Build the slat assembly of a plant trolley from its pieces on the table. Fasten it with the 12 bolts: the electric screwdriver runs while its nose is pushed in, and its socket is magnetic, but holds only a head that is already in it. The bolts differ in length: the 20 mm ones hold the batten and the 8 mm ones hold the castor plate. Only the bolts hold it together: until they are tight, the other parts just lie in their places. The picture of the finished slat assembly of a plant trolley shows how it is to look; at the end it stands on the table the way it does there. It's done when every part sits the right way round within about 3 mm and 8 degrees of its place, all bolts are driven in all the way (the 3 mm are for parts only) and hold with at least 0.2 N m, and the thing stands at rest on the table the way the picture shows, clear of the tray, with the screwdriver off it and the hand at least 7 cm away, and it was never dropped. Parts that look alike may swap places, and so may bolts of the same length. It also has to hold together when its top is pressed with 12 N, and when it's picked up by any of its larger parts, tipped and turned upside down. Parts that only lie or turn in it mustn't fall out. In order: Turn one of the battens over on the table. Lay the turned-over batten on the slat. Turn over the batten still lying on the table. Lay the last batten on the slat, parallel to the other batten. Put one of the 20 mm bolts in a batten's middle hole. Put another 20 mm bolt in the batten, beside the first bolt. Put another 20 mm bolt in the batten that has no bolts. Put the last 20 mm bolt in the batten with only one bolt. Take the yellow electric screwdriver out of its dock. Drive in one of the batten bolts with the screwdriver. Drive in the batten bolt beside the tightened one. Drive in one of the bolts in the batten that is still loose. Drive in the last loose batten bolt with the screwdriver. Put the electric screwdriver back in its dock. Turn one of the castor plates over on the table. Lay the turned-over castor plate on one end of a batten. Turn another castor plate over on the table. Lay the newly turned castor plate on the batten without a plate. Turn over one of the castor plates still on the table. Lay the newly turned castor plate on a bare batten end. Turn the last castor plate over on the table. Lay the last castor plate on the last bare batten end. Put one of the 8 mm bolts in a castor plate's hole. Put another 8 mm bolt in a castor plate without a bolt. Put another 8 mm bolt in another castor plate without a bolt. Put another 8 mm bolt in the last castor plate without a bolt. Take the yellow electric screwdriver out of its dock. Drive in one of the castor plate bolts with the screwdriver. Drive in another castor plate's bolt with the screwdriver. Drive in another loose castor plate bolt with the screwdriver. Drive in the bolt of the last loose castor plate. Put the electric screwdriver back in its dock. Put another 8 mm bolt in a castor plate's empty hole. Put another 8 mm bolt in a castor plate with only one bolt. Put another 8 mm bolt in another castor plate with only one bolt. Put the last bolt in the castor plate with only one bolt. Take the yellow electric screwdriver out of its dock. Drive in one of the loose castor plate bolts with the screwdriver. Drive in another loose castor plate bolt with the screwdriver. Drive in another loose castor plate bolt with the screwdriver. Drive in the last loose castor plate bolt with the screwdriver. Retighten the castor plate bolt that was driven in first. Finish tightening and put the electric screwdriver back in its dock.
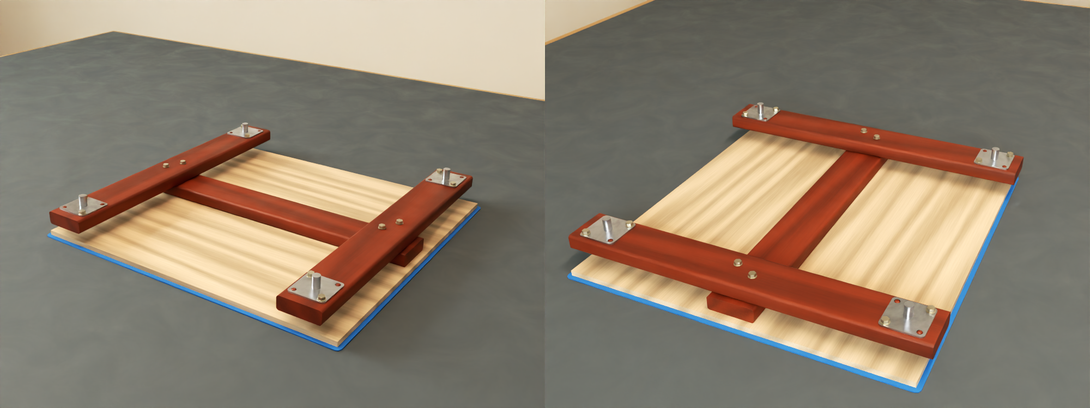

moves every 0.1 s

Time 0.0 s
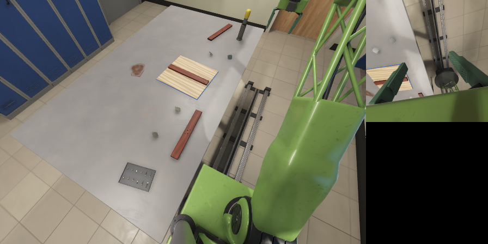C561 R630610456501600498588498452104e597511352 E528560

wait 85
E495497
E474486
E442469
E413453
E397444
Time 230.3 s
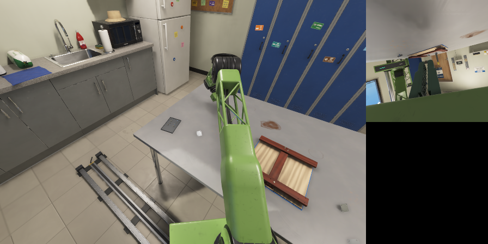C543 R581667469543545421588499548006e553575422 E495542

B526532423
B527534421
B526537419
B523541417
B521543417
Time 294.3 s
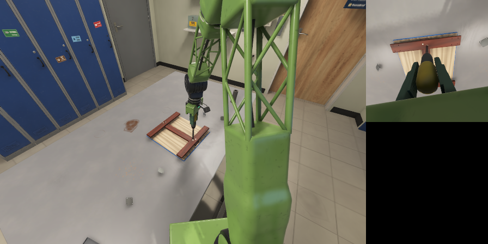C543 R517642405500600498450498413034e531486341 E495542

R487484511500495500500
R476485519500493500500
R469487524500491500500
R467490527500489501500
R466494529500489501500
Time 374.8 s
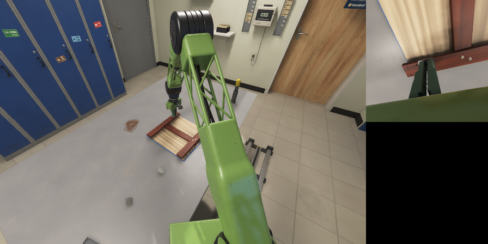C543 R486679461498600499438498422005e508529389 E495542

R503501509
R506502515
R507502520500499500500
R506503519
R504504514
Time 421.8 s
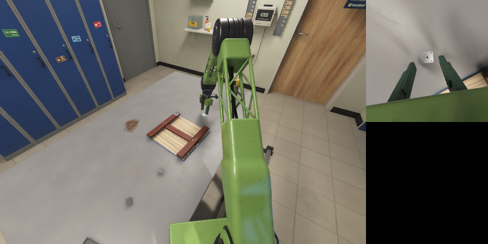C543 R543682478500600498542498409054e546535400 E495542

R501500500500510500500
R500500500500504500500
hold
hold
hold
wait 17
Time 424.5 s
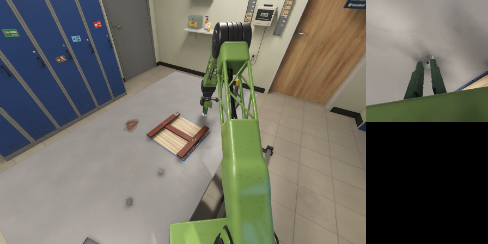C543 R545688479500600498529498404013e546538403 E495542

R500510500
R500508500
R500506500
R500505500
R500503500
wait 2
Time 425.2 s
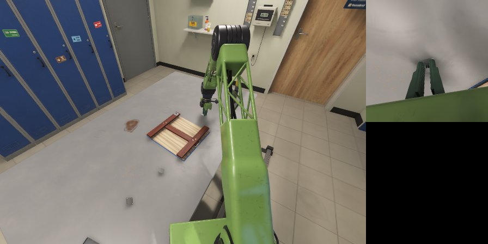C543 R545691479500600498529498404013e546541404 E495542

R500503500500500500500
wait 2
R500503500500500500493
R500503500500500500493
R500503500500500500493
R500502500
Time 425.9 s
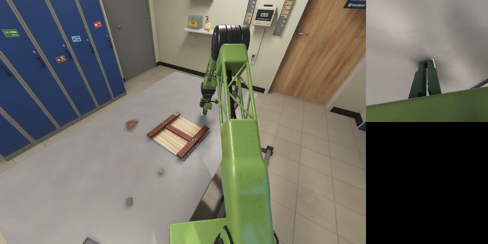C543 R545691479500600498529498404006e546541404 E495542

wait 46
R500499500
R500494500
R500487500
R501482500
R501482500
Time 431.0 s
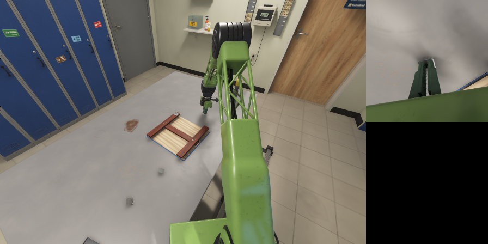C543 R545687479500600498529498404006e546538402 E495542

R500485500
R500491500
R500497500
hold
hold
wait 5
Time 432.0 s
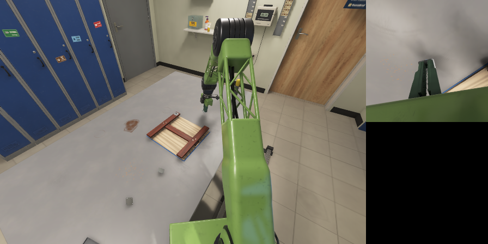C543 R545682479500600498529498404006e546535400 E495542

R499495494500503500500
R497489487500506500500
R496481477500511500500
R495478466499516500500
R493478458500519500500
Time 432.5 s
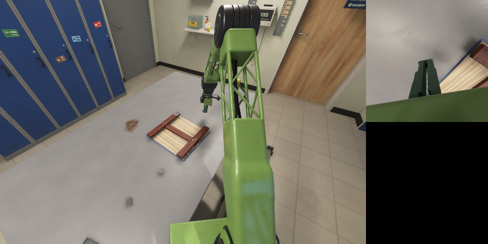C543 R543675469500600498512498401006e545526393 E495542

R491483453500521500500
R492490450499523500500
R494496450499524500500
R494501451499524500500
R494505451499523500500
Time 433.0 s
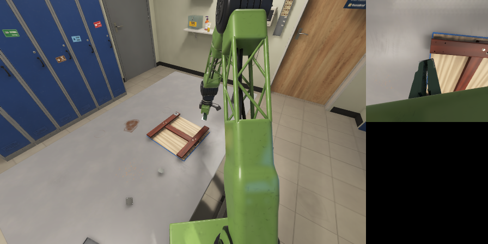C543 R539671439499600499464498407006e543511379 E495542

R495511455500522500500
R496516460500520500500
R496517469499515500500
R497515479499510500500
R499509489
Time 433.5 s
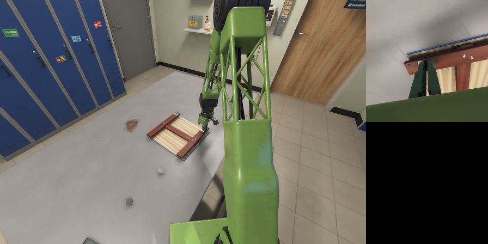C543 R538679421499600499439498421006e540510377 E495542

R500503496500501500500
hold
hold
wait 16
R501500503
R503501509
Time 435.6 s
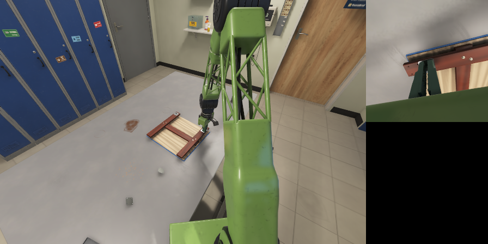C543 R538679421499600499438499421006e540510377 E495542

R506503515
R507503518
R506503517500499500500
R504504513
R502505508
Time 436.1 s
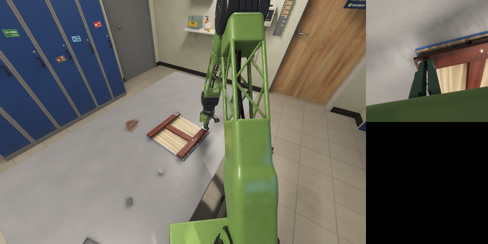C543 R541681430499600499439498421006e543514381 E495542

R501505503
R500504500
R500504500
R500503500
R500503500
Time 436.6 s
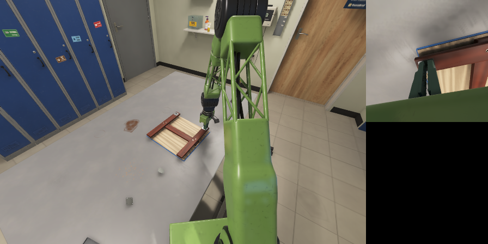C543 R541683431499600499439498421006e543515383 E495542

R500503500
hold
hold
hold
hold
hold
hold
hold
R500503501
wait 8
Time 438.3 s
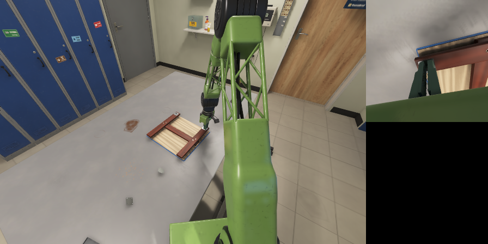C543 R541683431499600499439499421006e543516383 E495542

R500503500
hold
R499503501
hold
R500503502
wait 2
R501503502
hold
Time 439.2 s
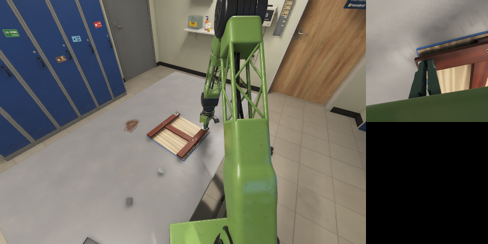C543 R541683431499600498439498421006e543516383 E495542

R502503501
R501503500
hold
R501503499
R500503498
R499503498
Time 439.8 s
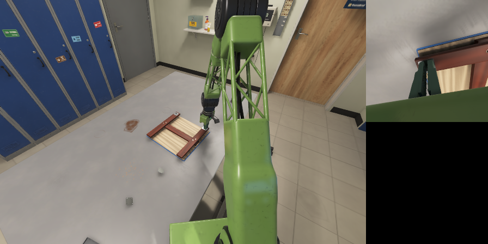C543 R541683431499600499439499421006e543515383 E495542

hold
hold
R500502500
hold
R499503500
R499504500
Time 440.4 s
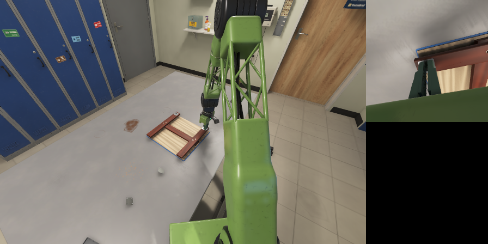C543 R541683431499600499439499421006e542516383 E495542

hold
R500503500
hold
hold
R500503500
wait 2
R500503499
R499503499
R499503500500500500500
R499503501
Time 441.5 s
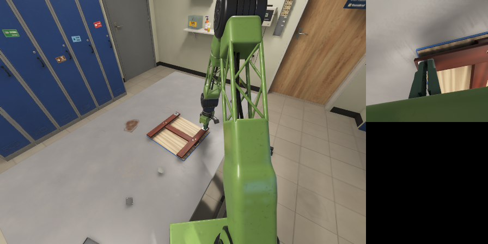C543 R541683431500600500439499421006e542516383 E495542

R500502501
R500503501
hold
R501503501
hold
R502502500
R501503500
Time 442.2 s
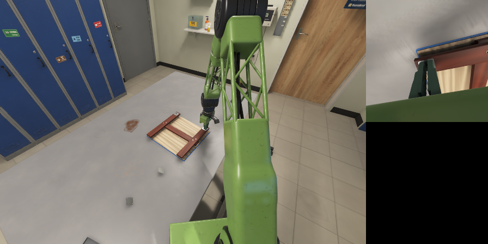C543 R541683431499600499439499421006e543516383 E495542

R501503499
hold
R501503498
R500503498
R499503498
hold
R499503498
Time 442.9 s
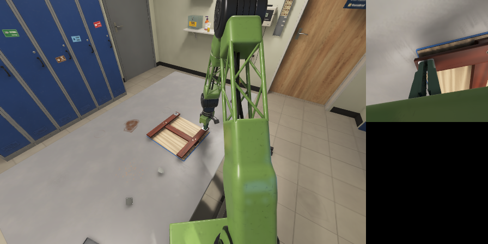C543 R541683430500600500439500421006e542515383 E495542

R498502499
R497503500
hold
R498503501
R497503502
R497503503
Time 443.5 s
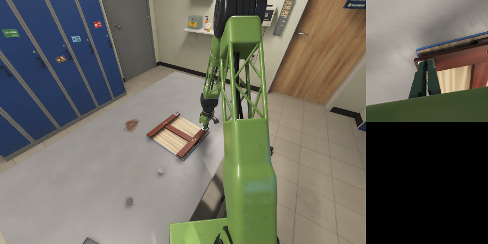C543 R541683431500600499439499421006e542516383 E495542

R498503503
R500503503
R501502501501501501500
R502503500
R502503498
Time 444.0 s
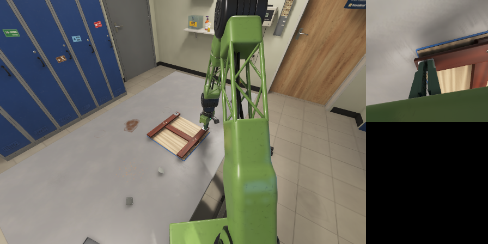C543 R541683431500600500438499421006e543516383 E495542

hold
R500503498
R500502499499500500500
R499503499499499500500
R500503500
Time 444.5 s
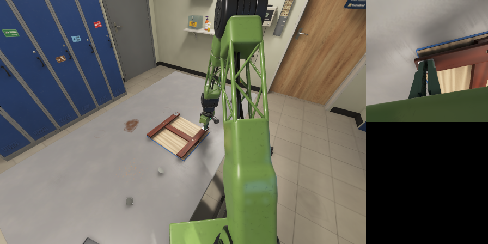C543 R541683430499600500439499421006e543515383 E495542

R502503499
hold
R502503498
R503503498
R504503497
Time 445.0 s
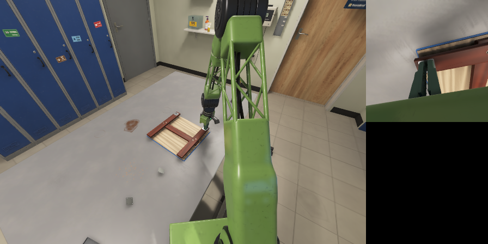C543 R541683430499600500439500421006e543515383 E495542

R500500500500500500500
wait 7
R500502500
R500503500
hold
hold
R500503500
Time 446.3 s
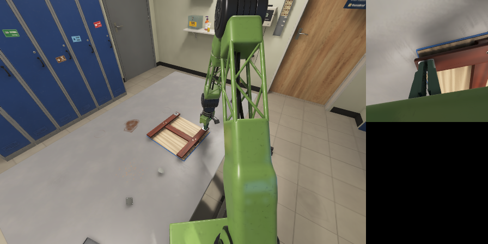C543 R541683430499600500439500421006e543515383 E495542

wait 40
R500501500
hold
hold
R500501500500500500508
hold
hold
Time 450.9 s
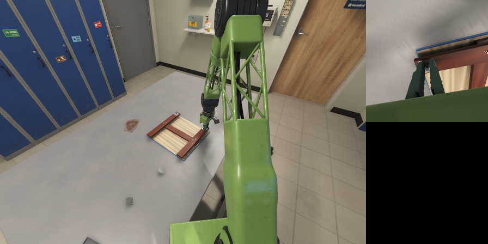C543 R541683430499600500439500421013e543515383 E495542

R500502501
R500498500500500500506
R500492500
R500485501500500500505
R500477501
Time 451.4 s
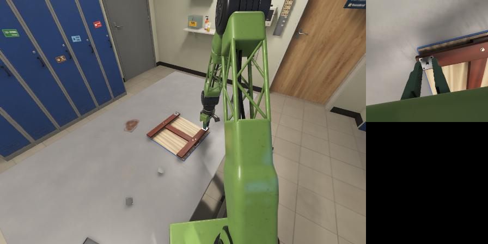C543 R541678430499600500439500421024e543513380 E495542

R499476500
R500481499
R500488500
R501495500
hold
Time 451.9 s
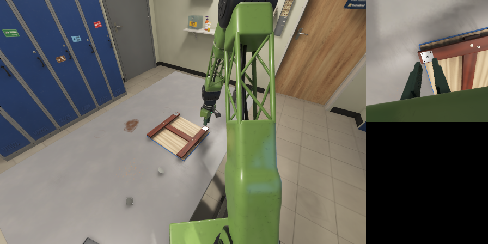C543 R541671430499600500439500421024e543507374 E495542

hold
hold
hold
B498502500
B492506500
B486511500
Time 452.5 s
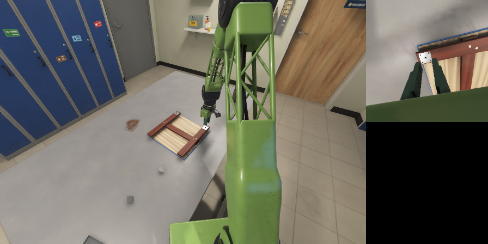C543 R541671430499600500439500421024e543507375 E495542

B480517500
R499500500 B474521501
B468525501
B463529500
B459533500
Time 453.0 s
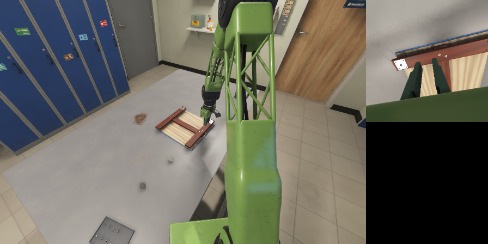C543 R541671430499600500439500421024e545507376 E495542

B456536500
B452538500
B449540500
B448542500
B447543500
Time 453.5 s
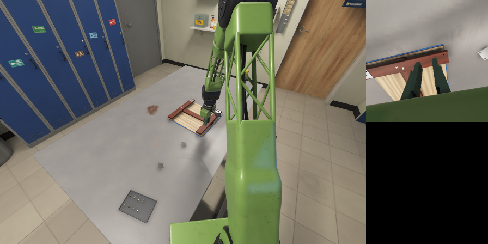C543 R541671430500600500439500421024e545507377 E495542

B446543500
B447542501
B448542501
B450540500
B452538500
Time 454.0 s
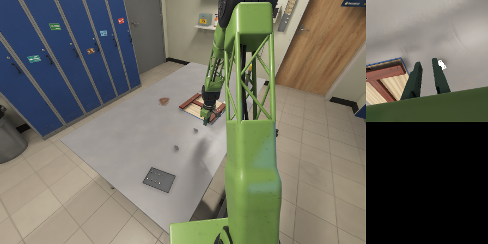C543 R541671430500600500439500421024e545507377 E495542

B455536500
B459533500
B464529500
B469525500
B474521500
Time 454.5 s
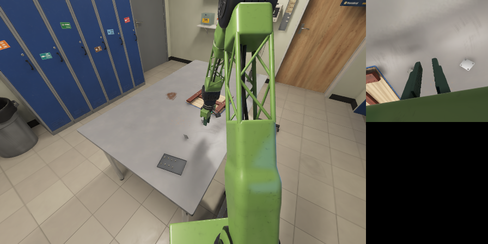C543 R541671430500600500439500421024e544507376 E495542

B480516500
B486511500
B492506500
hold
hold
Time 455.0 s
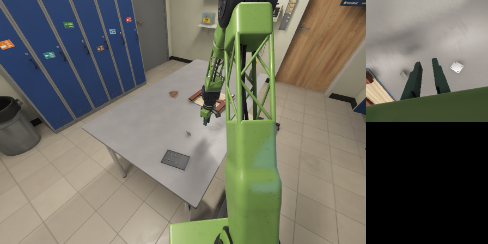C543 R541671430500600500439500421024e543507374 E495542

hold
hold
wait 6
R500500500500500500503
R500502505
R501504512500500500510
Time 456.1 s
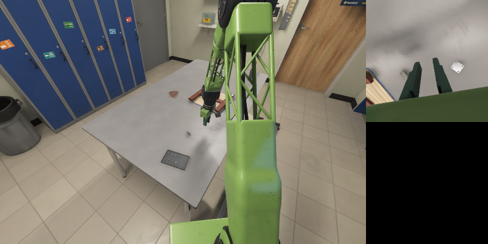C543 R541671431499600500439500421028e543508375 E495542

R502507522
R503510531500500500509
R504513538
R504514542499500501505
R503513541
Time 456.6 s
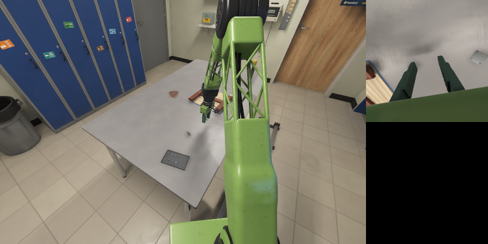C543 R543677449499600499439498421050e544518386 E495542

R502513537500500500504
R501511529
R501509521
R500504512
R500501505
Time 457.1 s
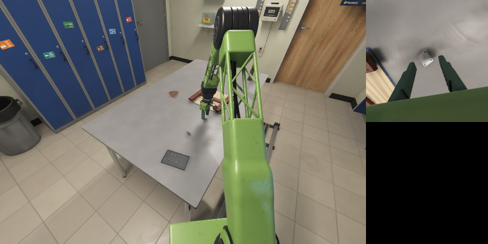C543 R543682463499600498439498421054e545527394 E495542

hold
hold
hold
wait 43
R501501499500498500491
R502502498500493500500
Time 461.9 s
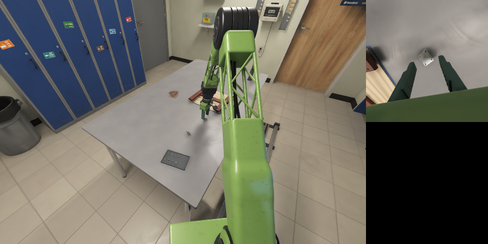C543 R544682463499600499440498420053e545527394 E495542

R505504498500486500473
R508505497500479500500
R510505496500475500476
R510504496500474500500
R510505496500476500487
